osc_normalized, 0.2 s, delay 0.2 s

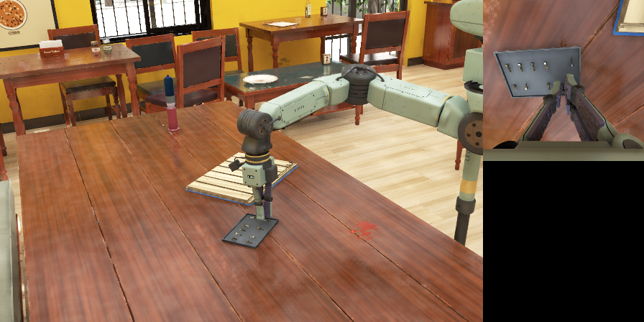R 733 -238 38, -2 4 -100, -81 -59 -1, 6. Base. Camera 1226 835 690, -35 -85 -39, -92 40 -5

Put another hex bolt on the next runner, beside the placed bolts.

[-0.174, -0.219, 0.001, -0.033, -0.019, 0.001, 1.00, 0.000, 0.000, 0.000]
